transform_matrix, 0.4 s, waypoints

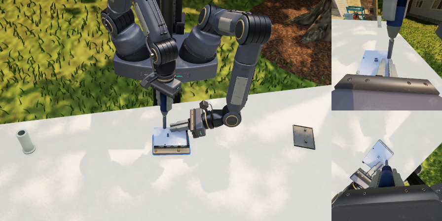R 428 15 173, 0 0 -100, -60 -80 0, 33. L 436 49 62, -1 -94 -35, -100 1 -1, 7. Base. Camera 1233 56 920, -72 -3 -69, -5 100 0
right matrix: 0.799 -0.601 -0.003 0.428 -0.601 -0.799 0.002 0.015 -0.003 0.000 -1.000 0.173; gripper: 0.033
left matrix: -0.009 -1.000 -0.006 0.436 -0.350 0.009 -0.937 0.049 0.937 -0.007 -0.351 0.062; gripper: 0.007
base: 0.000 0.000 0.000

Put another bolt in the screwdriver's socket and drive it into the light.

right matrix: 0.798 -0.603 -0.002 0.428 -0.603 -0.798 -0.005 0.014 0.001 0.006 -1.000 0.182; gripper: 0.000
left matrix: -0.006 -1.000 -0.007 0.437 -0.346 0.009 -0.938 0.049 0.938 -0.003 -0.346 0.062; gripper: 0.009
